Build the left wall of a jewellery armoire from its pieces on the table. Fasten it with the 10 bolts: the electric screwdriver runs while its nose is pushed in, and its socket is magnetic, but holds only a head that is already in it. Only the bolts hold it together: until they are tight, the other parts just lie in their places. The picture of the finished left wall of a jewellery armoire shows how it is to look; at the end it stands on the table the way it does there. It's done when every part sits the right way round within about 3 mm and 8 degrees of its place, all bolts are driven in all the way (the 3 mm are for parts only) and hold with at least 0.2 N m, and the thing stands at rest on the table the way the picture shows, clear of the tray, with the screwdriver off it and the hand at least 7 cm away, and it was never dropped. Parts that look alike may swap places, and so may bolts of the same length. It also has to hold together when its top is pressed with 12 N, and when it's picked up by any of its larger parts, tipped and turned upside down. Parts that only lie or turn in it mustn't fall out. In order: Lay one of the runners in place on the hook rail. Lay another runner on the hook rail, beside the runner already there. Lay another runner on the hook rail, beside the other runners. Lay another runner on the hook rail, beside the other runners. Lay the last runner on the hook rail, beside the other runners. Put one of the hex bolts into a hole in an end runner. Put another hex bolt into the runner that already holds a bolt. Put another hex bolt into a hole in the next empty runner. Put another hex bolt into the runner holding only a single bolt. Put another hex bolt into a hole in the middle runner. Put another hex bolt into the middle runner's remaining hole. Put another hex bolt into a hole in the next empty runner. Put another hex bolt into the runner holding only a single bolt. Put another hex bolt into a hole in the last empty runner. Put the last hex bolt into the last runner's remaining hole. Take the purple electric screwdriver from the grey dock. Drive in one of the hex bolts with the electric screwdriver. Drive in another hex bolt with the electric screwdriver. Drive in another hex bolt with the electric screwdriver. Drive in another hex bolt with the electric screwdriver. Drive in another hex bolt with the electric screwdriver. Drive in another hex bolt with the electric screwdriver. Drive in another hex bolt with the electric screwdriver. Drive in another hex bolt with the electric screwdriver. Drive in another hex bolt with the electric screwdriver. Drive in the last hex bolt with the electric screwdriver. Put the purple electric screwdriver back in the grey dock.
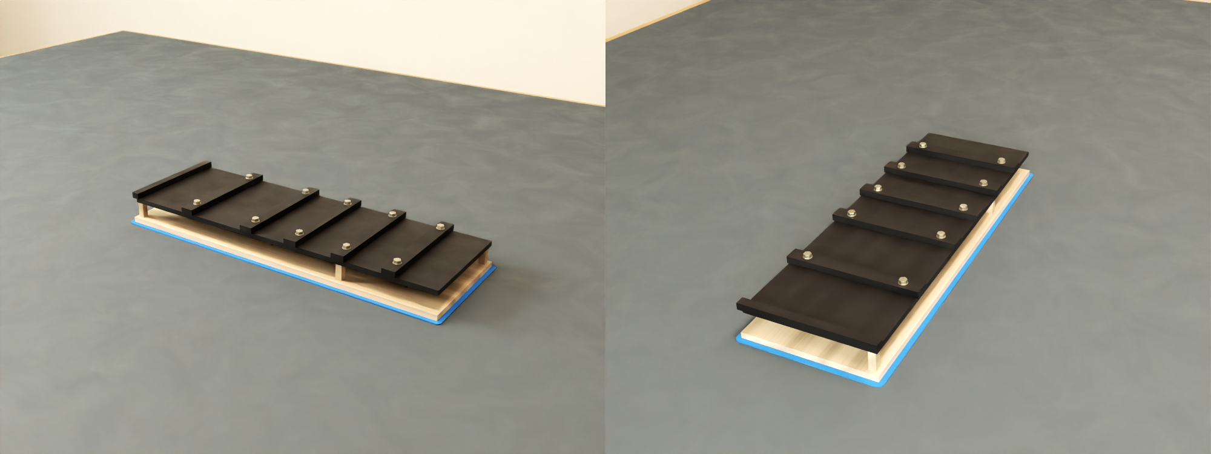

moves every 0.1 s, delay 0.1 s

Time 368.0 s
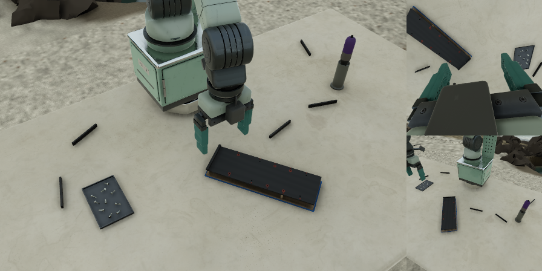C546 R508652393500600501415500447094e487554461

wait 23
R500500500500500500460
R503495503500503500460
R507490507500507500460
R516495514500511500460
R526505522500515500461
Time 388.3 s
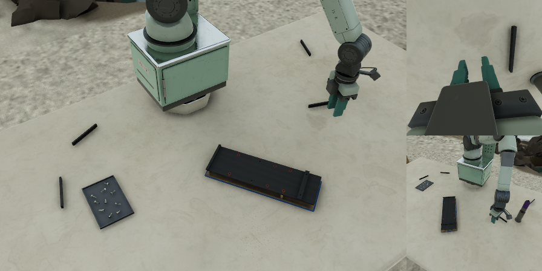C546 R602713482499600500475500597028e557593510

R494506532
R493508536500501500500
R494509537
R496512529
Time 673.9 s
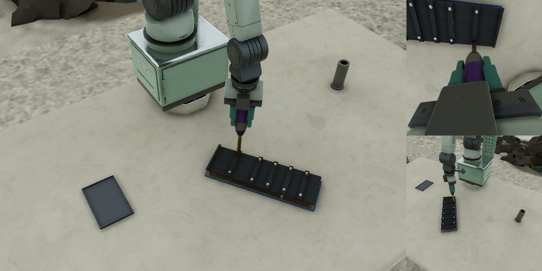C546 R523686440500600500401500513033e504554470

hold
hold
hold
hold
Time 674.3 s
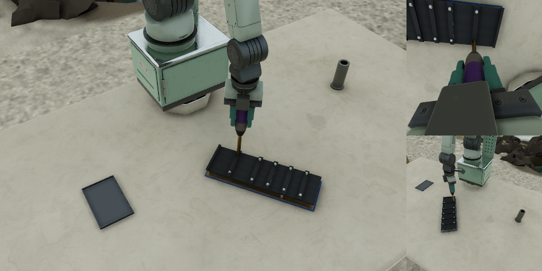C546 R523686440500600500401500513033e504554470

hold
hold
hold
hold
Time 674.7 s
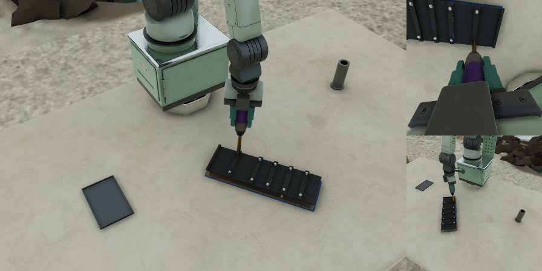C546 R523686440500600500401500513033e504554470

hold
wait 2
R499503500500499500500
R500502500500497500500
R499495500500496501500
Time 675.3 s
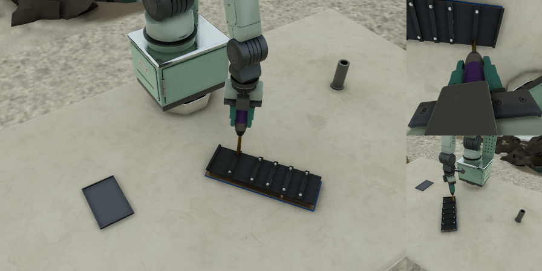C546 R523686440500600500401500511033e504554470

R499484500500496501500
R505481497
R517484491500501500500
R526493488500503500500
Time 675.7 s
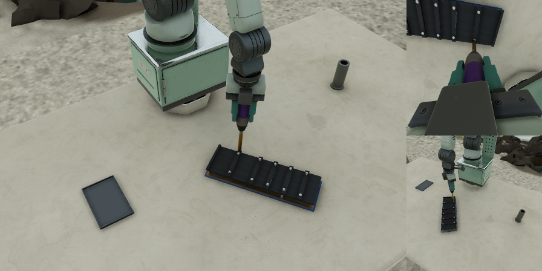C546 R524680439499600500400499508033e502551474

R530499488500503500500
R526504490500502500500
R519508492500502499500
R511508495500502499500
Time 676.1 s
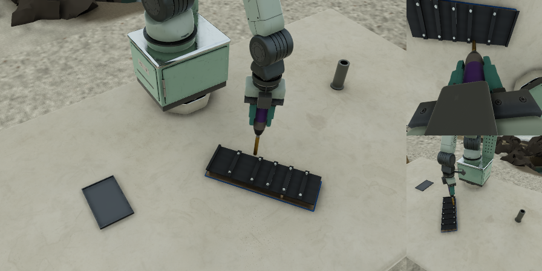C546 R535681434499600500401499512033e508554473

R506505498
R502503500
R501503500
R500502500
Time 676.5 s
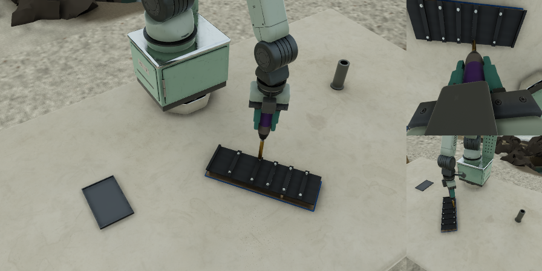C546 R538683434500600501401500513033e511557471

R500502501
R500503501
R500504500
R500505499
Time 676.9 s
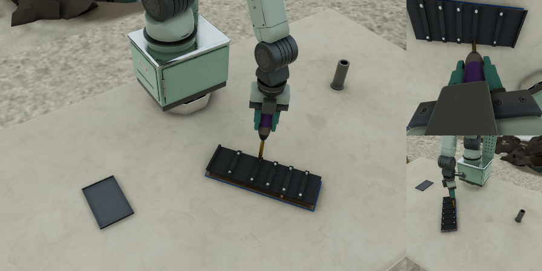C546 R538684434500600500401500513033e511557470

R500506499
hold
R500505501
R500505500
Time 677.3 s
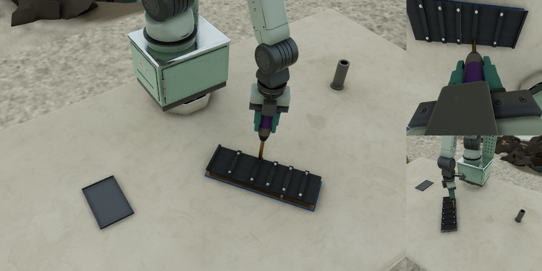C546 R538684433500600501401499513033e512558470

hold
hold
hold
hold
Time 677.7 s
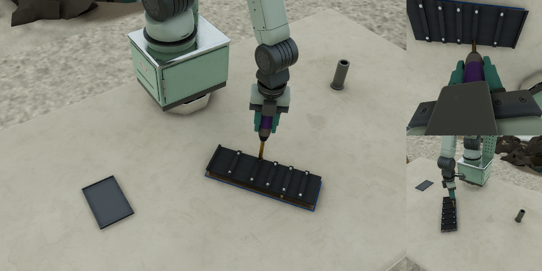C546 R538685433500600501401499513033e512558469

hold
hold
R499502500
R499499501
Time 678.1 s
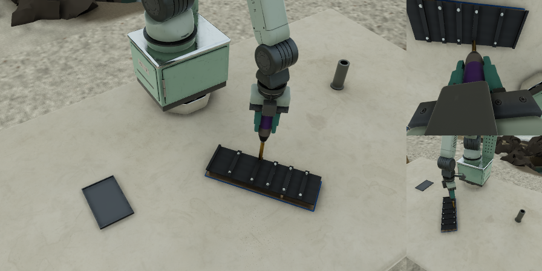C546 R538685433500600501401500513033e512558469

R499496501
R500497501
hold
R499498500
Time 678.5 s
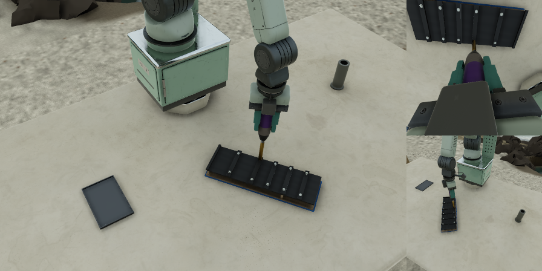C546 R538684434500600500401500513033e511557470

R499499500
R500500500
R501500499
hold
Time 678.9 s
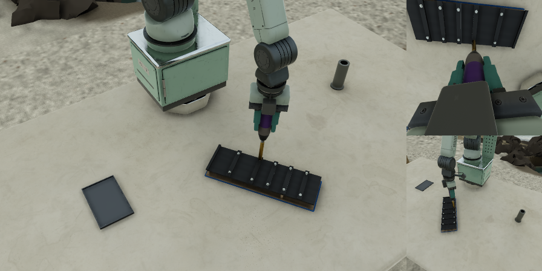C546 R538684433500600501401500513033e511557470

R501498500
hold
R501498501
hold
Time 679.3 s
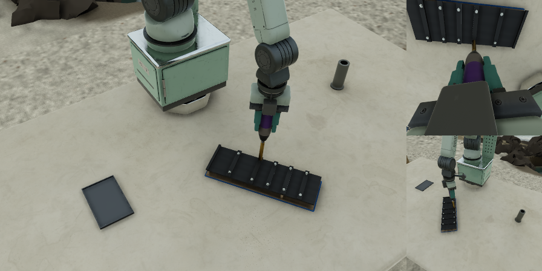C546 R538684433500600501401500513033e512557470

R500498501500500500500
hold
R499498500
hold
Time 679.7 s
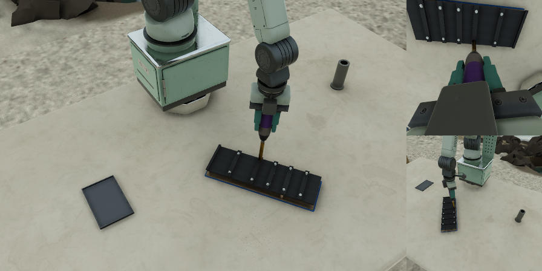C546 R538684434500600500401499513033e512557470

R500499500
R500501500
R500502500
R499503500
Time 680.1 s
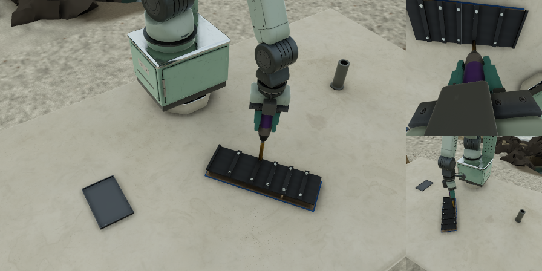C546 R538684433500600500401500513033e512557470

R499504500
R499504500
R500504500
hold
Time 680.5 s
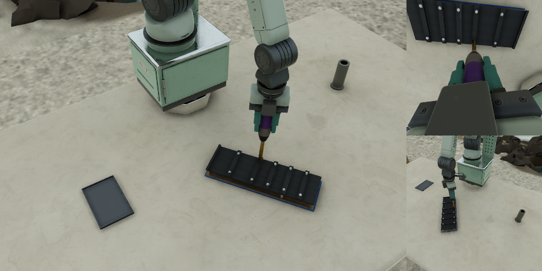C546 R538685433500600501401500513033e512558470

hold
hold
hold
hold
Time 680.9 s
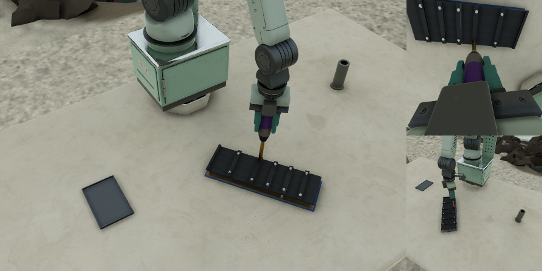C546 R538685433500600501401499513033e512558469

hold
hold
R500504500
hold
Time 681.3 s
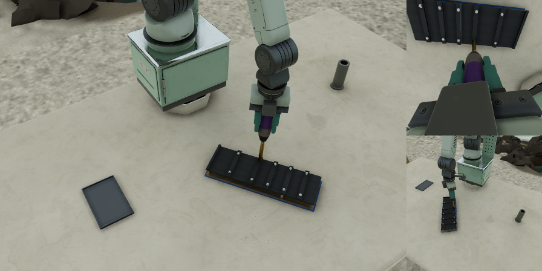C546 R538685433500600501401499513033e512558469

hold
R499503500
hold
hold
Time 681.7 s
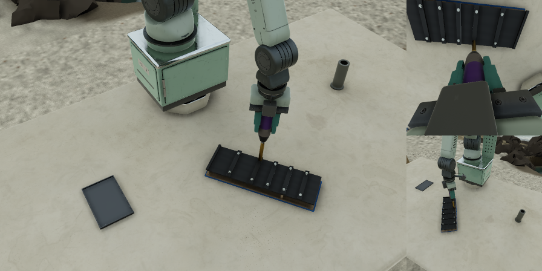C546 R538685433500600501401500513033e512558469

hold
hold
R499504500
hold
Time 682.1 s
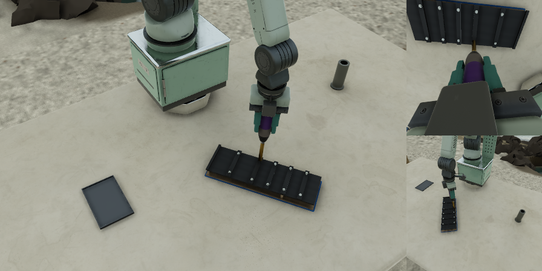C546 R538685433500600501401500513033e512558469

hold
R500503501
hold
R499504501
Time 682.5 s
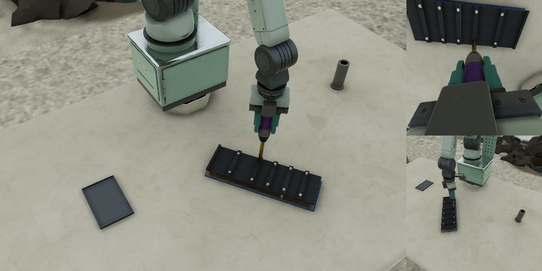C546 R538685433500600500401500513033e512558469

R499504500
hold
hold
hold
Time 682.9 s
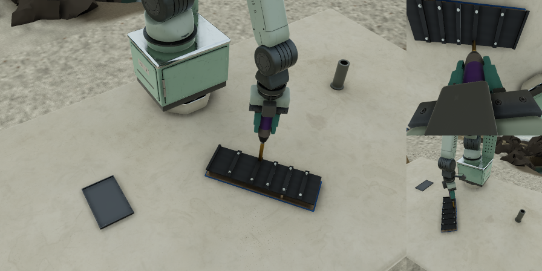C546 R538686434500600500401500512033e512558469

hold
hold
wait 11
R499503500500497500500
R499500500500496500500
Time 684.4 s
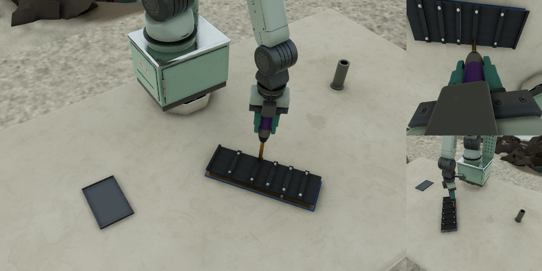C546 R538686433500600501401500513033e512558469

R500489500500496500500
R503481500
R510481496
R515489493500501501500
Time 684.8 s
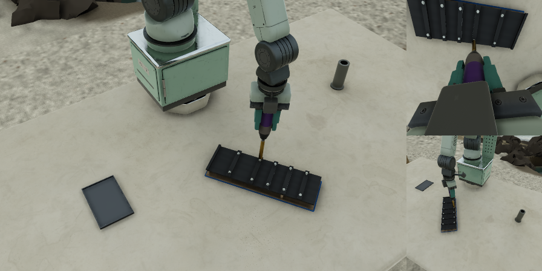C546 R539680433500600501400500508033e510556472

R519497491500503500500
R519502492500503500500
R516506493500503500500
R512509495
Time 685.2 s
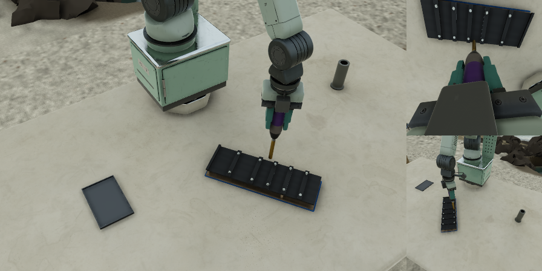C546 R545680430499600501401499511033e514558471

R505508498
R500505500
R499502500
R500502500
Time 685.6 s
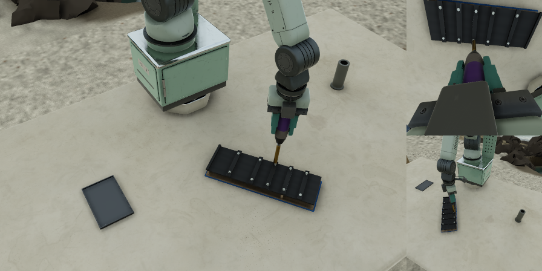C546 R548683429499600501401499513033e516561469

R500502501
R499503501
R499504501
R499505500
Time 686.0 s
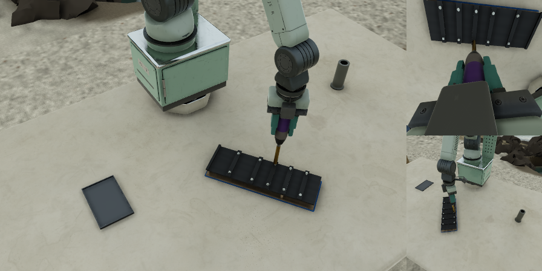C546 R548683429500600500401499513033e517561469

R500506500
R500506500
R500505500
R500505501
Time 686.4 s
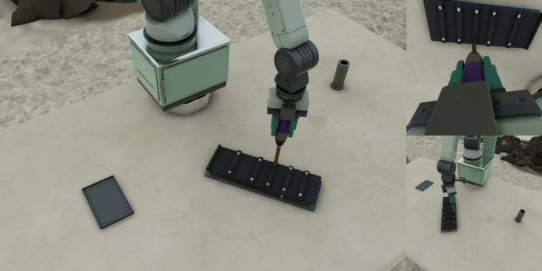C546 R548684429500600500401499513033e517562468

hold
hold
R500504500
hold
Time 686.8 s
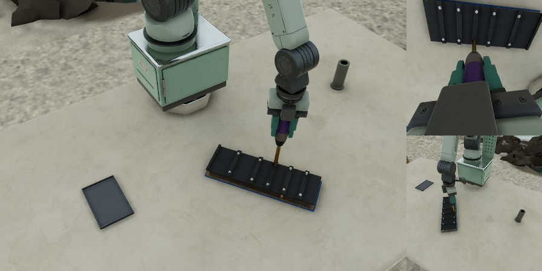C546 R549685429499600500401499513033e517562468

hold
hold
R499504501
hold
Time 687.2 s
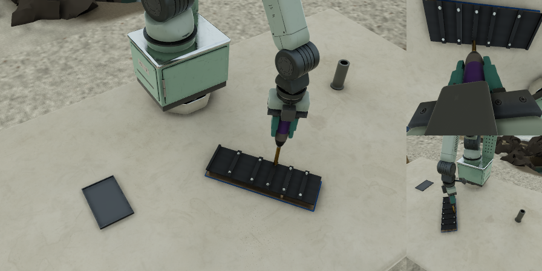C546 R549685429499600501401499513033e517562468

R499504501
hold
hold
hold
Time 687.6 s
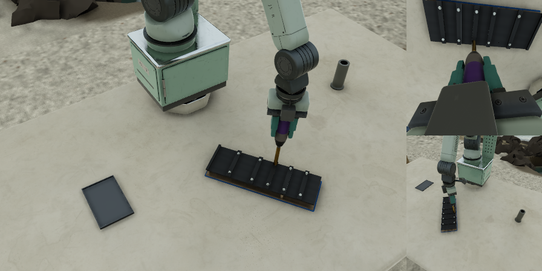C546 R548685429499600500401499513033e517562468

hold
hold
hold
R500504501
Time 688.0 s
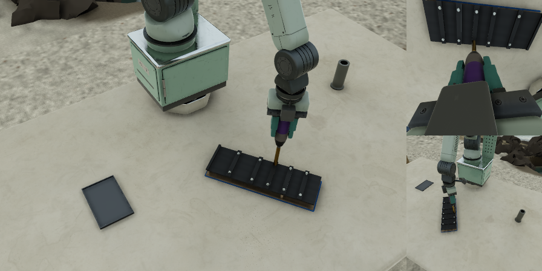C546 R548685429500600500401499513033e517562468

hold
R500505501
hold
hold
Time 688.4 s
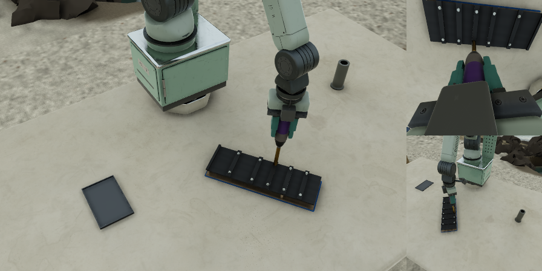C546 R549685429499600500401499513033e518562468

hold
hold
R499504500
hold
